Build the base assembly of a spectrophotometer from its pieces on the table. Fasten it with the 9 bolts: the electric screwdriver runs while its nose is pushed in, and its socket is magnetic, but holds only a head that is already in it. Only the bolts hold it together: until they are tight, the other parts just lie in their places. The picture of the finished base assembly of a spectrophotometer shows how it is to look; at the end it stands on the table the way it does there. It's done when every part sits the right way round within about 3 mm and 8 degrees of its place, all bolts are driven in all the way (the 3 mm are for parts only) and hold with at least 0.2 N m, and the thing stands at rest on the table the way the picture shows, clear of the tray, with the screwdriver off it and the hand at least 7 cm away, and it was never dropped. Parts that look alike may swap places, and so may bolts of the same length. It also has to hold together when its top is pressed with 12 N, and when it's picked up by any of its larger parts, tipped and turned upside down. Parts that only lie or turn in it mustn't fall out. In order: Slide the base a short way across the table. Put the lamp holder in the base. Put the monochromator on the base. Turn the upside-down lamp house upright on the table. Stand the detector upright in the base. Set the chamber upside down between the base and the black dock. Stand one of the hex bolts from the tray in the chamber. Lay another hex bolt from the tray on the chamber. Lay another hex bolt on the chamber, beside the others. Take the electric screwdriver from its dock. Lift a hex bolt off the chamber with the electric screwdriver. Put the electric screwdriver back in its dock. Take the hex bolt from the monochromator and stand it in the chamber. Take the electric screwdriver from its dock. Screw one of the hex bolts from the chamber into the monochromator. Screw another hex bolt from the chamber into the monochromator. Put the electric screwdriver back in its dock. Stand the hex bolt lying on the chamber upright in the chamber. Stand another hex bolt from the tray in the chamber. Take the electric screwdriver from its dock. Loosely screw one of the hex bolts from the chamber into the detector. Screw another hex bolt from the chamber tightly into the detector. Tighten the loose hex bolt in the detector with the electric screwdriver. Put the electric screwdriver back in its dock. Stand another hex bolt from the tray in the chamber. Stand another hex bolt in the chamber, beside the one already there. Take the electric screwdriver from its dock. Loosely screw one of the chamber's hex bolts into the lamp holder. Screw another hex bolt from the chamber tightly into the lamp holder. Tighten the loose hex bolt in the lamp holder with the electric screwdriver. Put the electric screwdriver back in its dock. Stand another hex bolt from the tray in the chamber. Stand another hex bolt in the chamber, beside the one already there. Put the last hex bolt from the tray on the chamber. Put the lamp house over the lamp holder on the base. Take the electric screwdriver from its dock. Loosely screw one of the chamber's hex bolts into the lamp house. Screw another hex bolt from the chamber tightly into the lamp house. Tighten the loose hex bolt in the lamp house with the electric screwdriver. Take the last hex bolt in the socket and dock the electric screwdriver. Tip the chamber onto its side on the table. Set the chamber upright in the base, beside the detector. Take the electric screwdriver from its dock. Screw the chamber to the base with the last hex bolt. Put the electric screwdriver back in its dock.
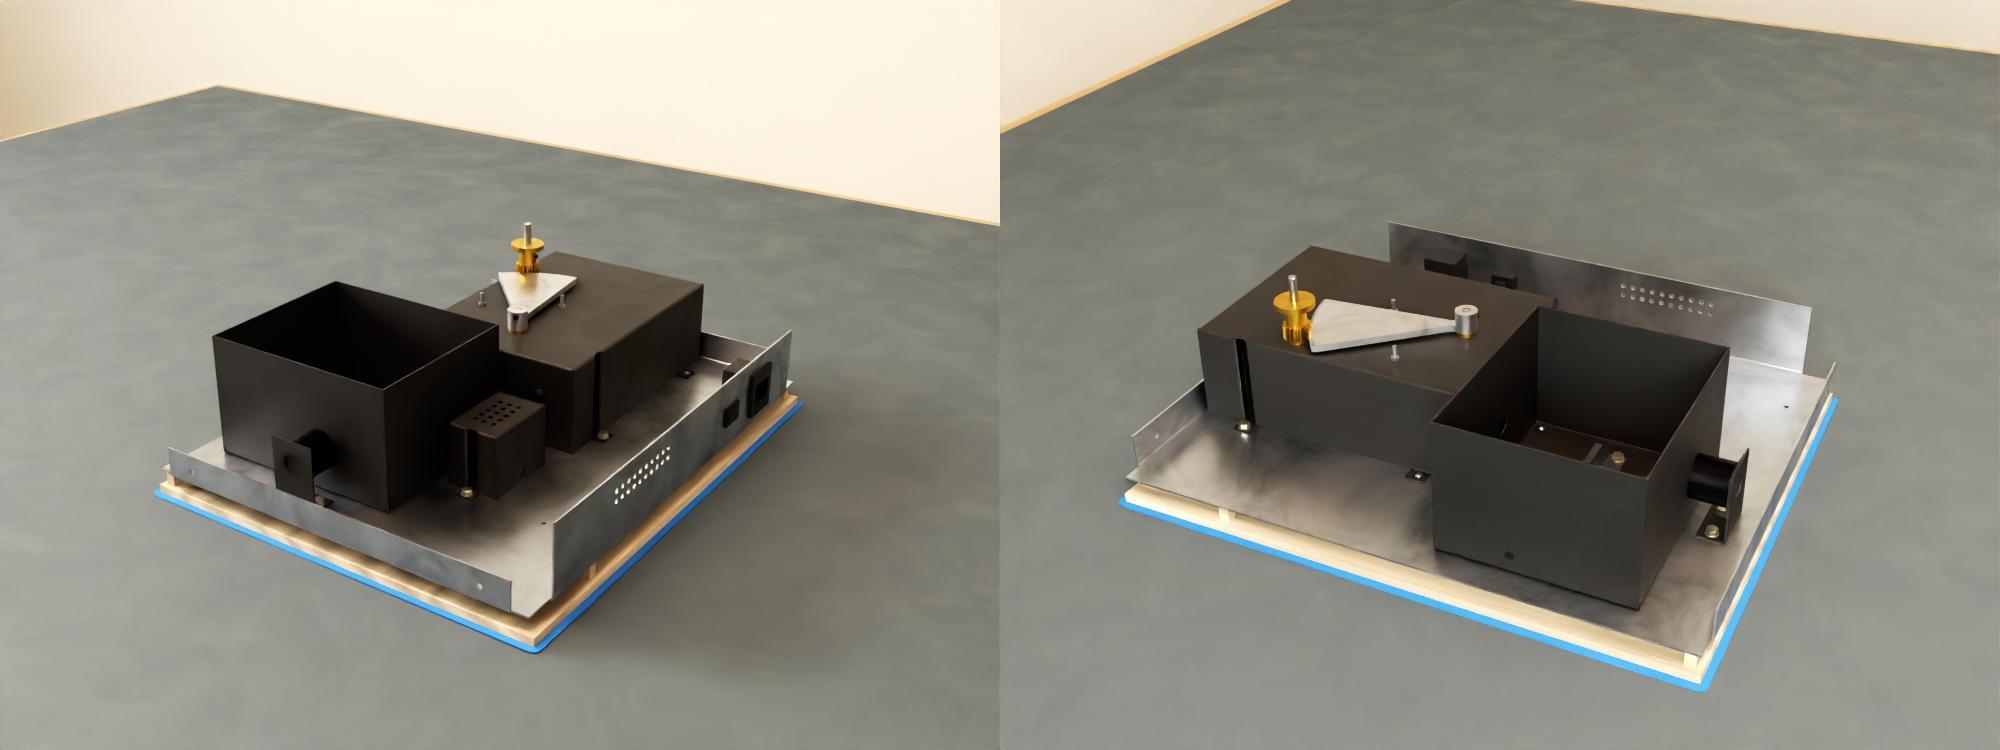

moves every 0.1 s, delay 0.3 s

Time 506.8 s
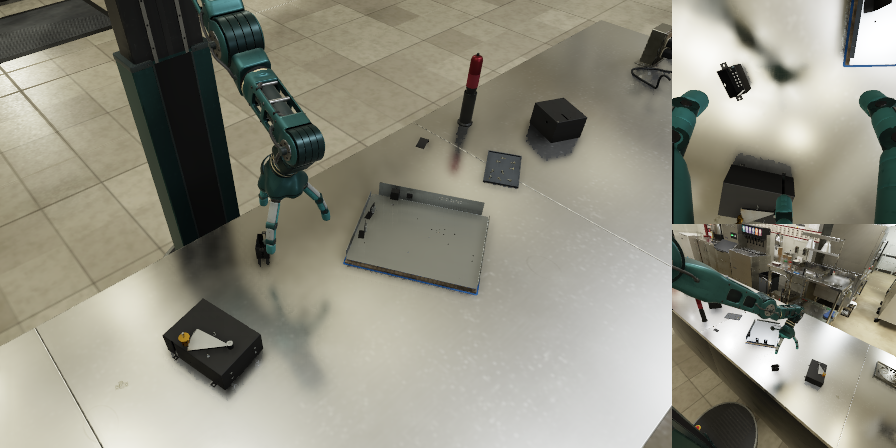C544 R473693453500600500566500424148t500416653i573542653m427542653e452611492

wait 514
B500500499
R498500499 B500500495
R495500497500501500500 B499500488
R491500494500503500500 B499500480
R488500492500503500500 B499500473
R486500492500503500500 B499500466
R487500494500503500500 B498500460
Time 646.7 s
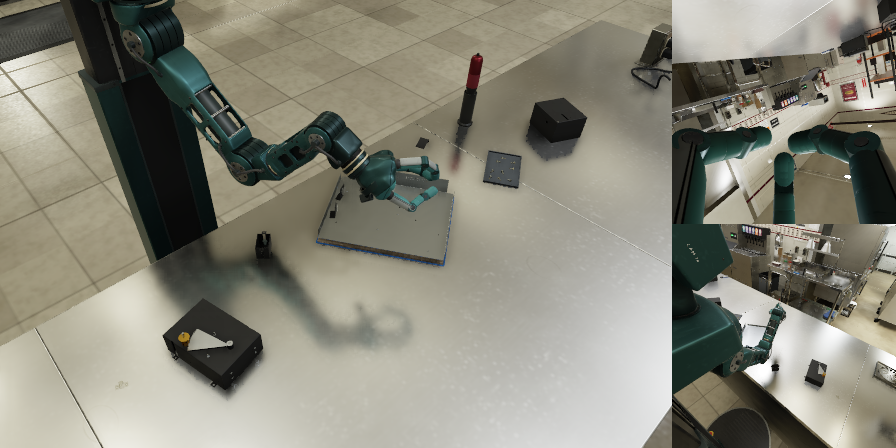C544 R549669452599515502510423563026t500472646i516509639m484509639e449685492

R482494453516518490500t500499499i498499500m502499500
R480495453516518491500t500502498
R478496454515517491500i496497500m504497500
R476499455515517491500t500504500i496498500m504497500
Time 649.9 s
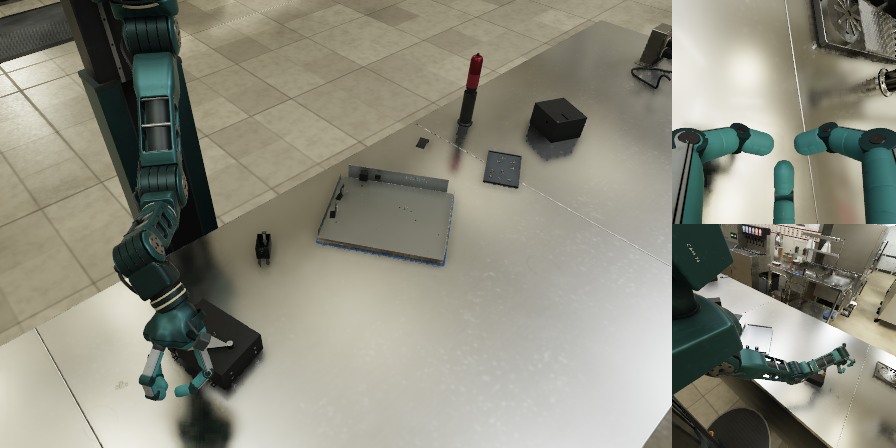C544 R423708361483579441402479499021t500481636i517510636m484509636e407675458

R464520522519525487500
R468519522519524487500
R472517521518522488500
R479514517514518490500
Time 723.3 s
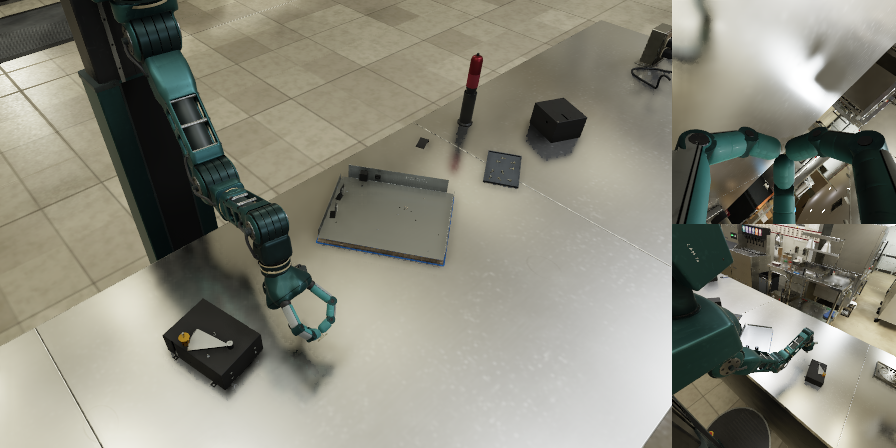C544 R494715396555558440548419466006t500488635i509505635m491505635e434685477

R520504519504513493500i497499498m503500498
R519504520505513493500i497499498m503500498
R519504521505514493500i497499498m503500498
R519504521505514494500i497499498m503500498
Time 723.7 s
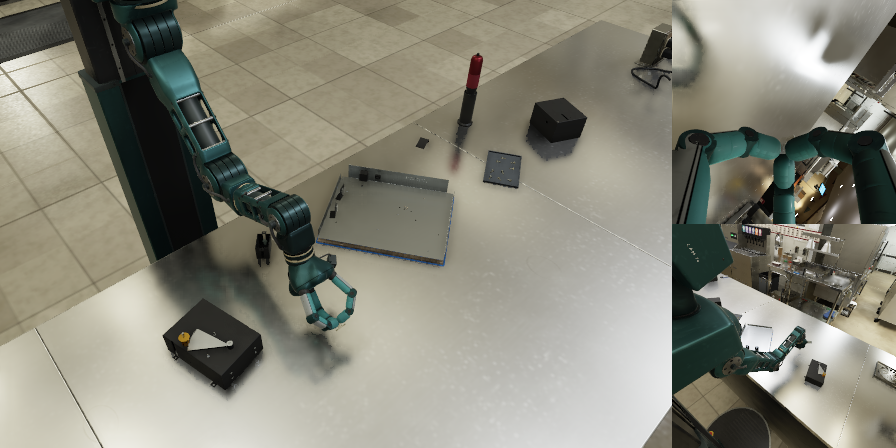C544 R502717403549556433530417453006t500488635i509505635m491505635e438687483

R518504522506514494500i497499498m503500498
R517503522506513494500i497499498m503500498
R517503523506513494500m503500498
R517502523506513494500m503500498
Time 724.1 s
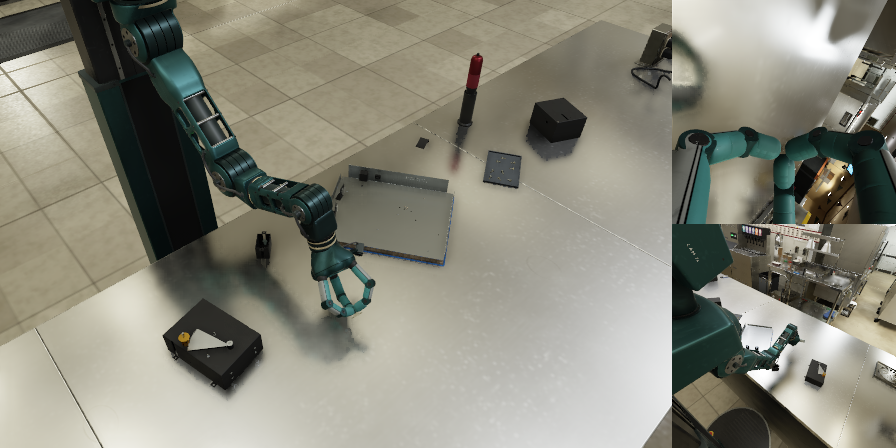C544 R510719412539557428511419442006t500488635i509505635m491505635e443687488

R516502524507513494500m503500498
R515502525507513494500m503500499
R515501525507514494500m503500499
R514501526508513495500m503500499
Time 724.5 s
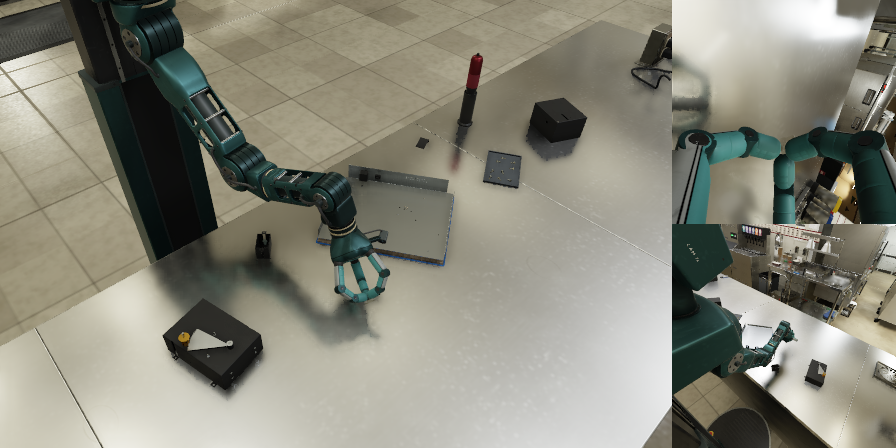C544 R518720422530560426491425435005t500488635i509505635m491505635e447686492

R514501526509513495500m503500498
R513501525509513495500m503500498
R513500526509513495500m503500498
R512501527509512496500m503500498
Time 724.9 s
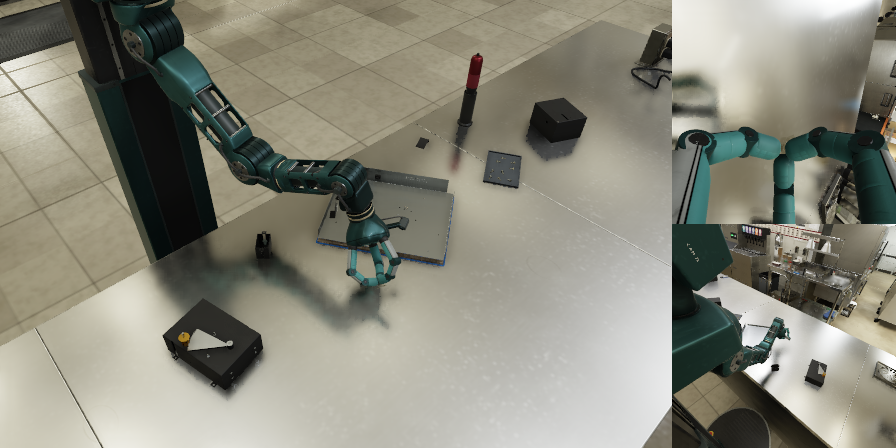C544 R524721433520567428472434431005t500488635i509505634m491505635e452685496

R511500527509512496500m503500498
R511500527509512496500m503500498
R511500527510512496500m503500498
R511500528510512496500m503500499
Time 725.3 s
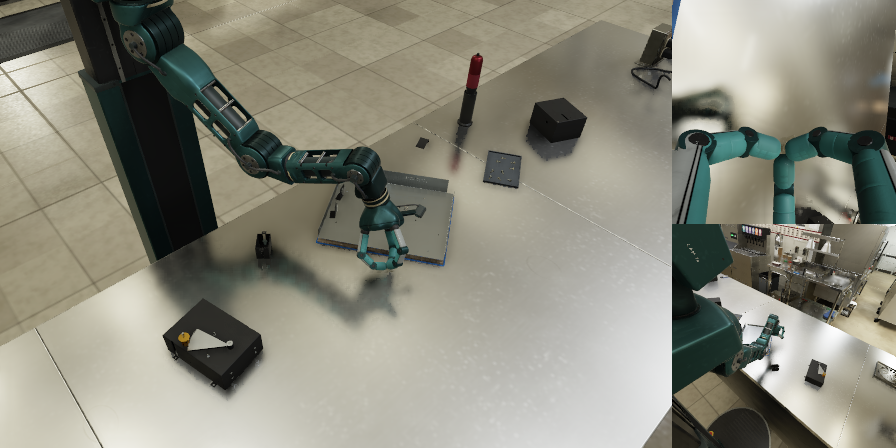C544 R529721445512575434454445430005t500488635i509505634m491505635e457682499

R511500528510512496500m503500499
R510500528510512497500m503500499
R509500527511512497500m503500498
R510500527511512497500m503500498
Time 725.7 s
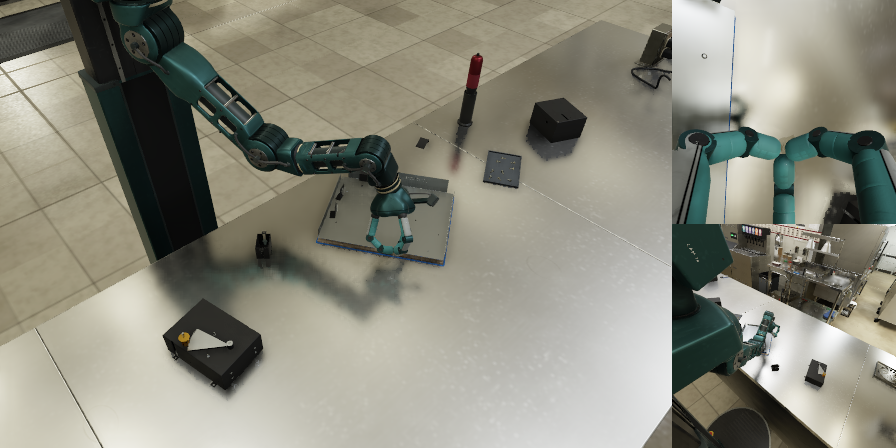C544 R534721457505583444438459433005t500488635i509505634m491505635e461680502

R509501528511512497500m503500498
R509501528511512497500m503500498
R508501528511512497500i497499499m503500499
R508501528511511497500i497499499m503500499
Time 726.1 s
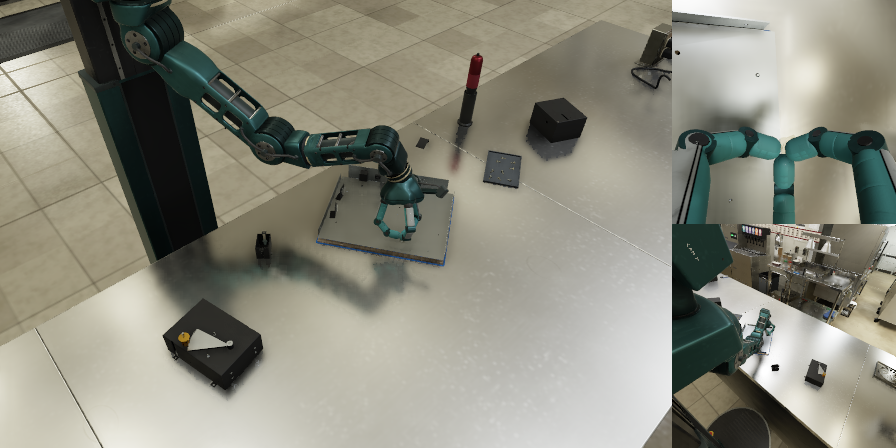C544 R538722469500591458425472440005t500488635i509505634m491505635e464677505

R508501527511511498500i497499499m503500499
R508501526511511498500i497499498m503500498
R507502527511511498500i497499498m503500498
R507502527511512497500i497499498m503500498
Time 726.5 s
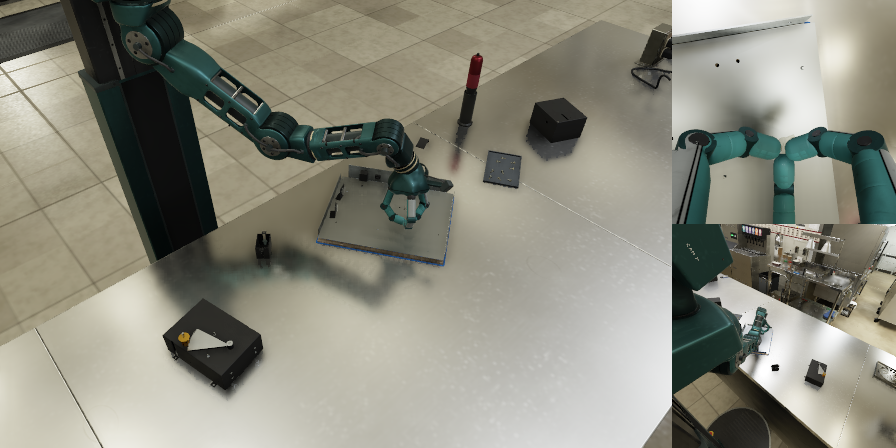C544 R542723482498596473414484451005t500488635i509505635m491505635e466675507

R507501527511512497500i497499498m503500498
R506503526511510498500i497499498m503500498
R505506521509508498500i497499498m503500498
R503509515507506498500i497499498m503500498
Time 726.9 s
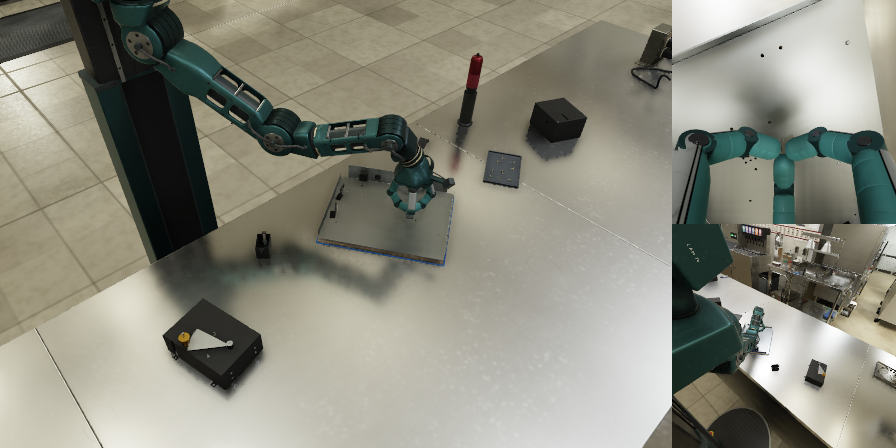C544 R546723494498599490407495465005t500488635i509505635m491505635e467675510

R501510508504504499500i497499498m503500498
R500509503i497499498m503500498
R501505500i497499498m503500498
R500502500i497499498m503500498
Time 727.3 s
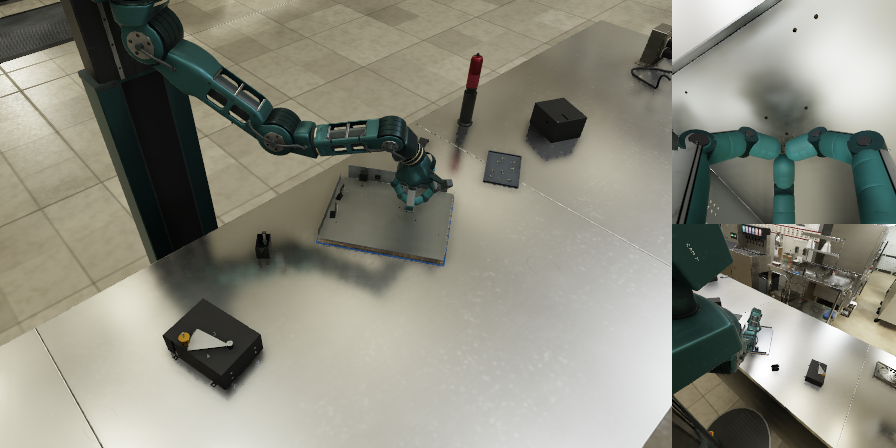C544 R547727501500600500404500474005t500488635i509505635m491505635e466676511

Ri497499498m503500499
Ri497499498m503500499
Ri497499498m503500499
Ri497499498m503500498
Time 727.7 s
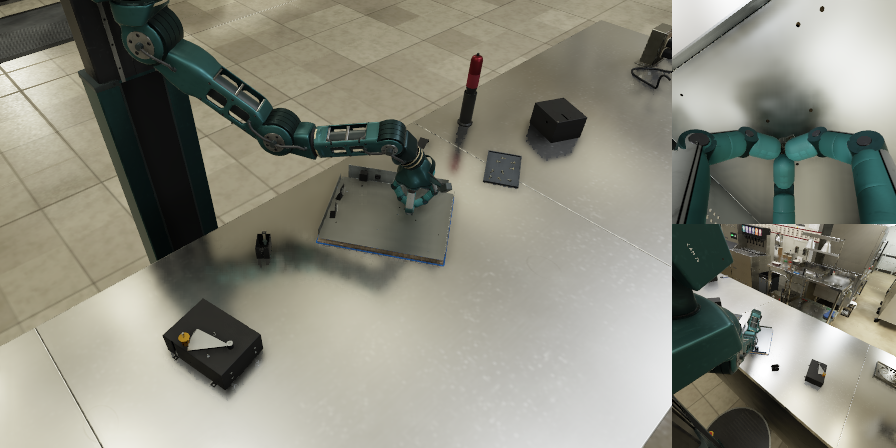C544 R548728501500600500403500474005t500488635i509505635m491505635e466677512

Ri497499498m503500498
Ri497499498m503500498
Ri497499498m503500498
Ri497499498m503500498
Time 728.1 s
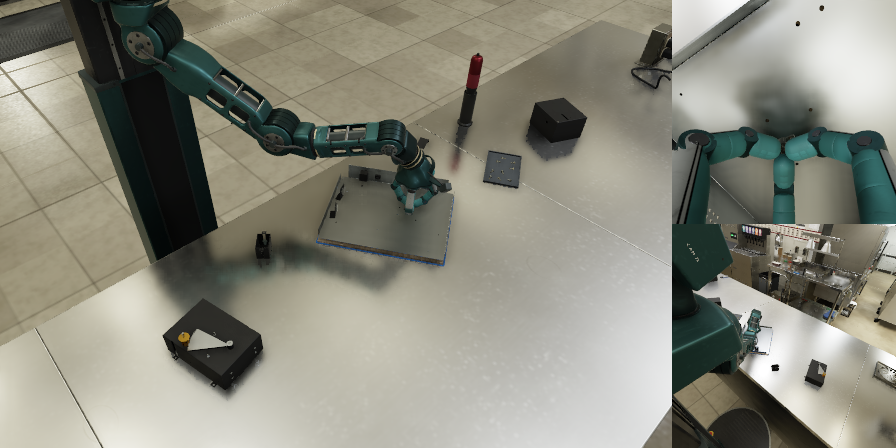C544 R548728501500600500403500474005t500488636i509505635m491505635e466677512

Ri497499498m503500498
Ri497499498m503500499
Ri497499498m503500499
Ri497499498m503500499
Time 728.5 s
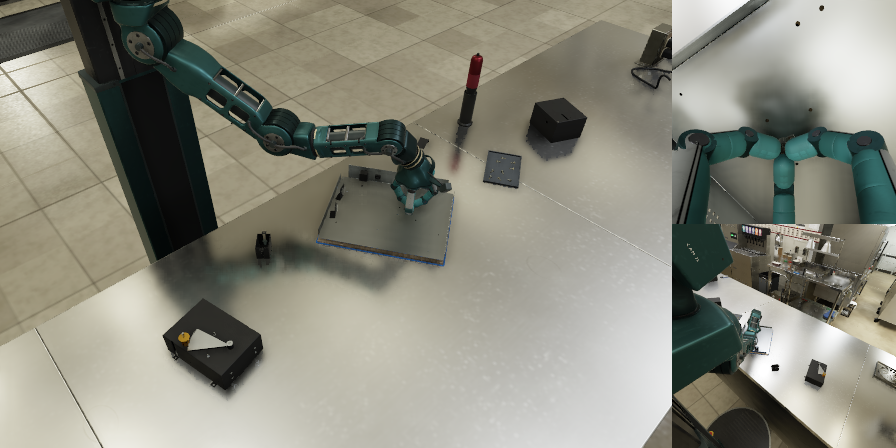C544 R548728501500600500403500474005t500488636i509505635m491505635e466677512

Ri497499498m503500498
Ri497499498m503500498
Ri497499498m503500498
Ri497499498m503500498
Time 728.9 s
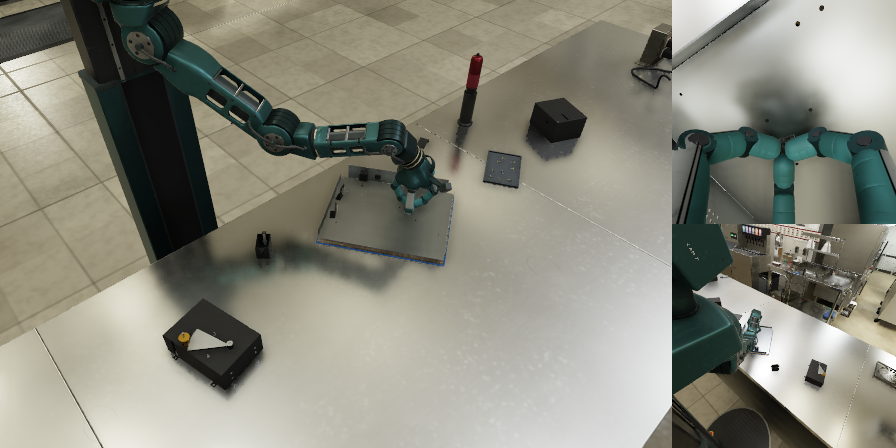C544 R548728501500600500403500474005t500488636i509505635m491505635e466677512

Ri497499498m503500498
Ri497499498m503500498
Ri497499498m503500498
Rm503500498
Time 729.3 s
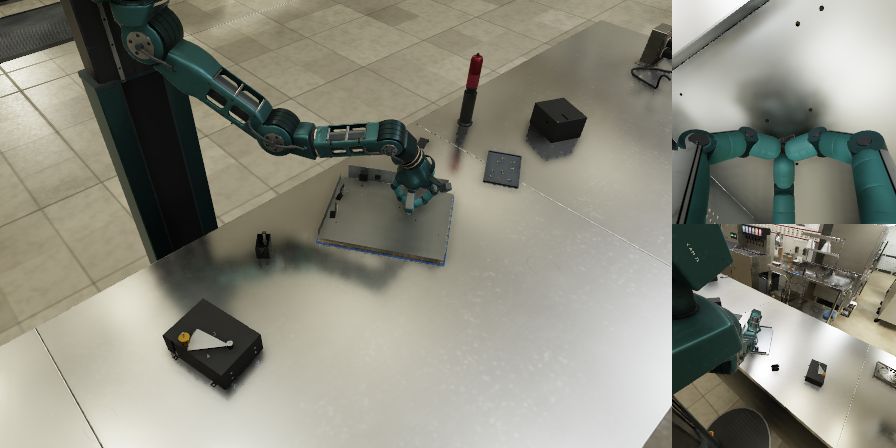C544 R548728501500600500403500474005t500488636i509505635m491505635e466677512

Rm503500499
Rm503500499
Rm503500499
Rm503500498
Rm503500498
Rm503500498
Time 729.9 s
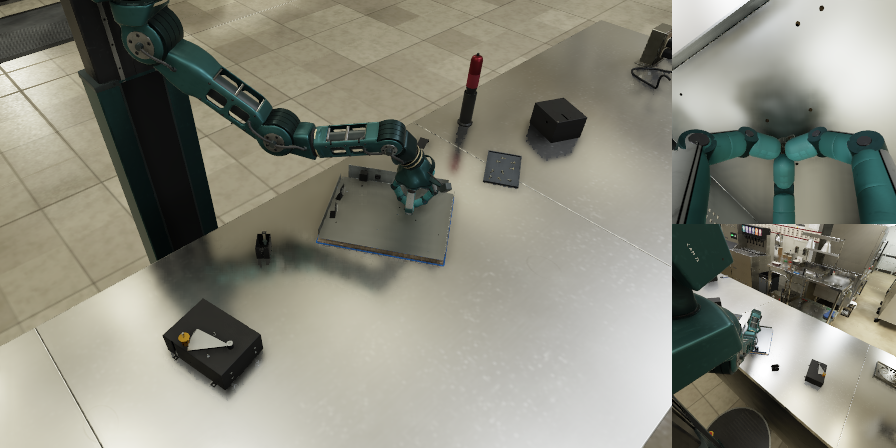C544 R548728501500600500403500474005t500487636i509505635m491505635e466677512

Rm503500498
Rm503500498
Rt500502499m503500498
Rm503500498
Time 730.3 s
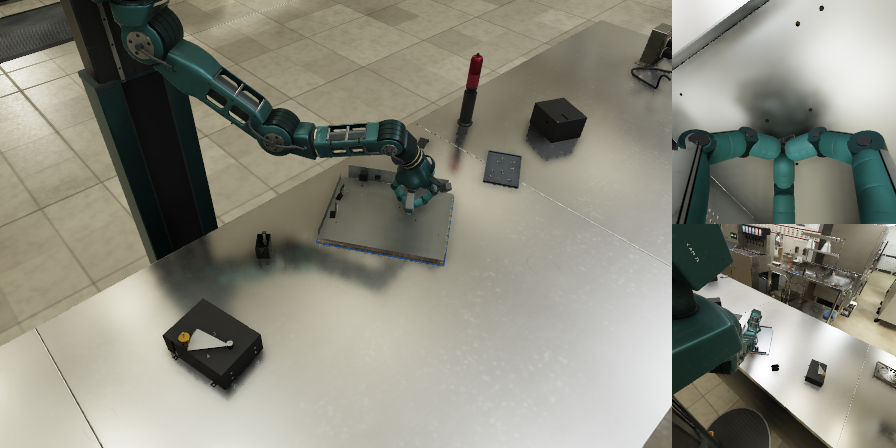C544 R548728501500600500403500474005t500488636i509505635m491505635e466677512

Rm503500498
Rm503500499
Rm503500499
Rm503500499
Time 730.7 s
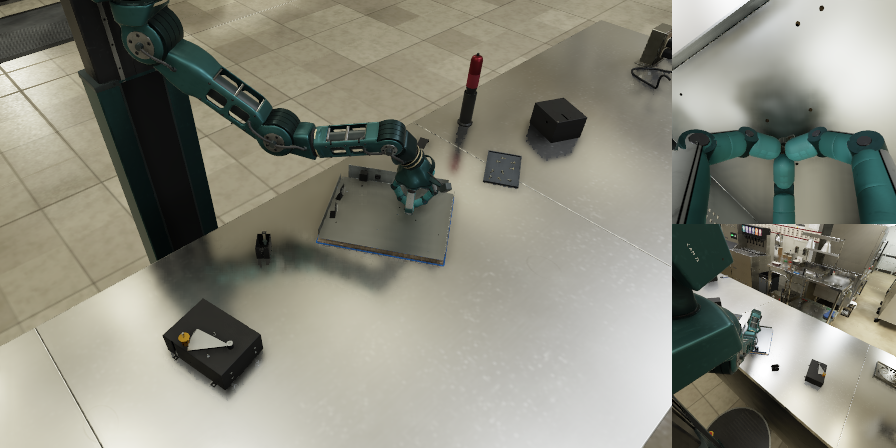C544 R548728501500600500403500474005t500488636i509505635m491505635e466677512

Rm503500498
Rm503500498
Rm503500498
Rm503500498
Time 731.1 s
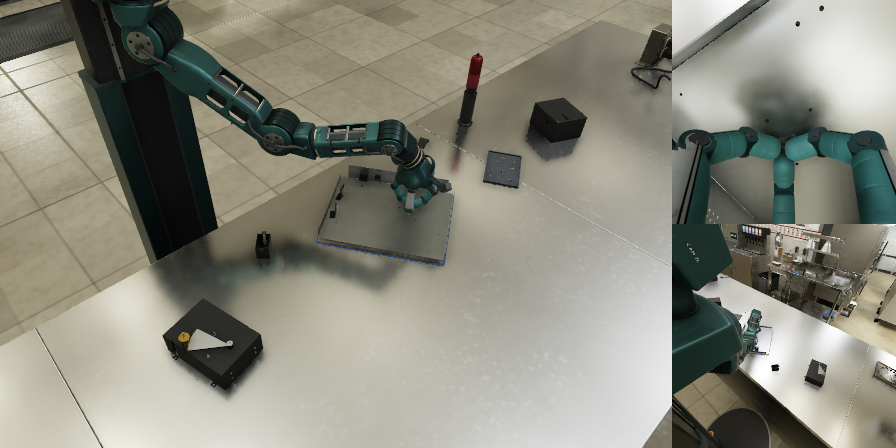C544 R548728501500600500403500474005t500488636i509505635m491505635e466677512

Rm503500498
Rm503500498
R501500500m503500498
R502500500499500501500m503500498
